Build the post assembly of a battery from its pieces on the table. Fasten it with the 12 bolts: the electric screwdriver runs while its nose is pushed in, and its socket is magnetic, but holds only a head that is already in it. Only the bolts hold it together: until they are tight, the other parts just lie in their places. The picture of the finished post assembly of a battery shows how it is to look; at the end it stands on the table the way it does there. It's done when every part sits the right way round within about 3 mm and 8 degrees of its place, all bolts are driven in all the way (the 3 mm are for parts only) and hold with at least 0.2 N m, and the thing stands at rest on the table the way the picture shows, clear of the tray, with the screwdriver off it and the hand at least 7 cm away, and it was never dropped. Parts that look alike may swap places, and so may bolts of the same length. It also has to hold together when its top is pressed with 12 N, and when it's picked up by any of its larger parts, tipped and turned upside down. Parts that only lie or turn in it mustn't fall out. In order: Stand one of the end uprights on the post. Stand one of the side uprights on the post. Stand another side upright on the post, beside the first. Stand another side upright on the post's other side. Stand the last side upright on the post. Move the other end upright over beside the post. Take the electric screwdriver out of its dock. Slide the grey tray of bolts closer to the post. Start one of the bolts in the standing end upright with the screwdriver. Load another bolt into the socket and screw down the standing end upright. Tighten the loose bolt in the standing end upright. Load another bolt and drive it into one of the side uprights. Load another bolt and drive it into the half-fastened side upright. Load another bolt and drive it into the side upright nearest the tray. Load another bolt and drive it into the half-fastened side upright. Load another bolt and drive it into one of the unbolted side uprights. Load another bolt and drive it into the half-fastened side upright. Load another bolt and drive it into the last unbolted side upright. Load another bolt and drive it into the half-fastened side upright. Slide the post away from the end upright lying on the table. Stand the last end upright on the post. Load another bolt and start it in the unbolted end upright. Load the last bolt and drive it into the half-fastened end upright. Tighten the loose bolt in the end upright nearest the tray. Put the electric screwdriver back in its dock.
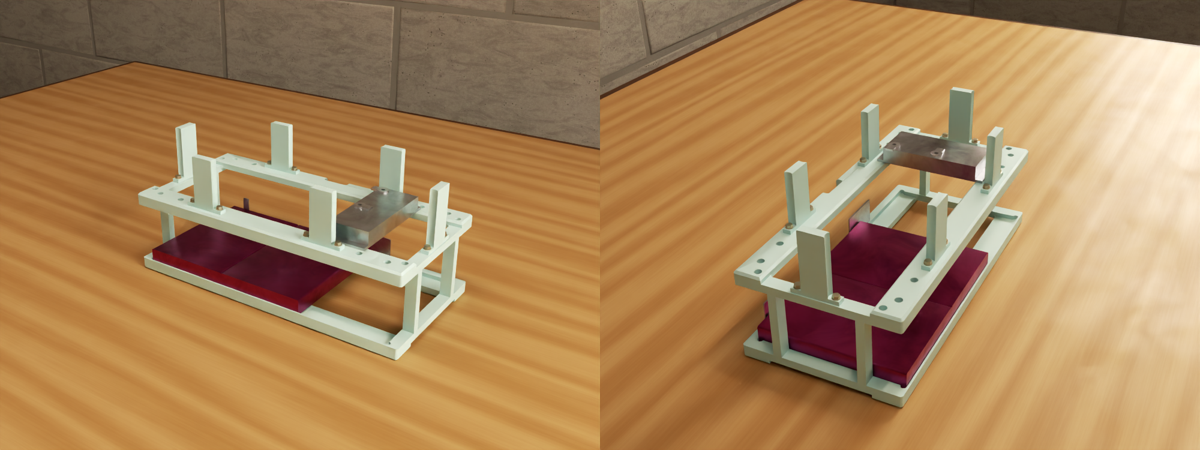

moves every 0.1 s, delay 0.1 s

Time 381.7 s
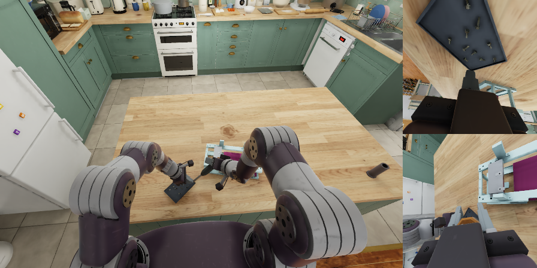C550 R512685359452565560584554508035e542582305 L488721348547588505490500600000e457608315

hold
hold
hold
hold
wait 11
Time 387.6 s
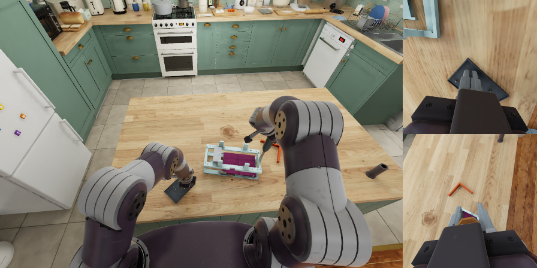C550 R586653369557578526541500409035e549561302 L484726348502598520488520403006e473606310

R506523507501507499500 L499501497494458494500
R500514503 L499500497494459494500
R498505500 L499500497494461494500
R498500499 L499500496494466495500
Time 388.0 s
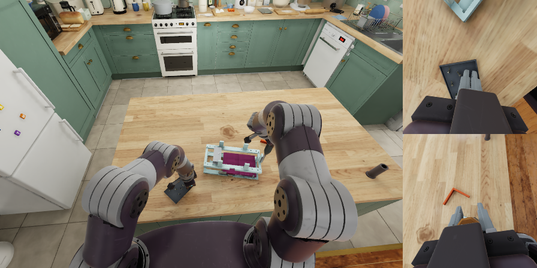C550 R590664371562576519528501404035e550570311 L484726347501599511551509415006e473606311

L500500498495476496500
L500500499497485497500
L500499499499493499500
hold
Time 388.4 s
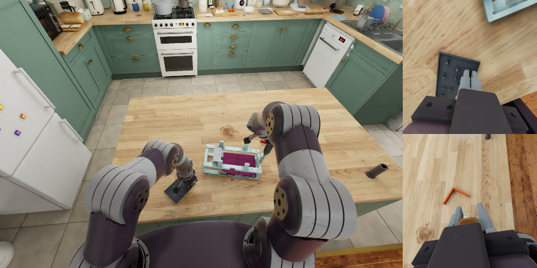C550 R590664372562576519529501404035e550571311 L484727346504600505580500440006e472607314

hold
hold
hold
hold
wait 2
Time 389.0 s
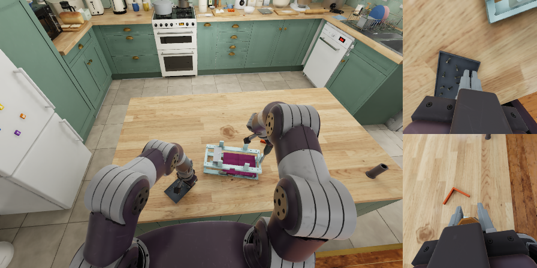C550 R590664372562576519529501404035e550571311 L484727346504600505581500441006e473607313

hold
hold
hold
hold
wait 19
